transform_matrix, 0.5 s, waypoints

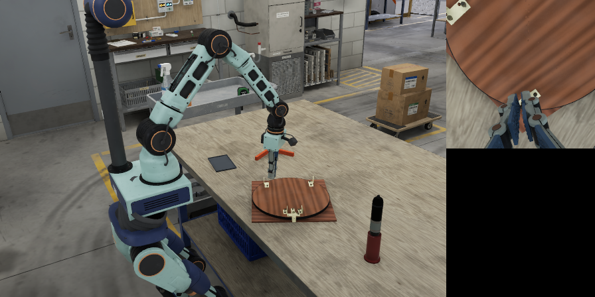R 483 10 831, -6 6 -100, -79 -61 0, 6. Base. Camera -314 -1274 1635, 38 83 -41, 90 -44 -6
matrix: 0.610 -0.791 -0.055 0.483 -0.788 -0.612 0.064 0.010 -0.085 0.004 -0.996 0.831; gripper: 0.006
base: 0.000 0.000 0.000

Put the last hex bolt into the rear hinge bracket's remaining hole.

matrix: 0.610 -0.790 -0.055 0.476 -0.788 -0.613 0.065 0.020 -0.085 0.004 -0.996 0.813; gripper: 0.000
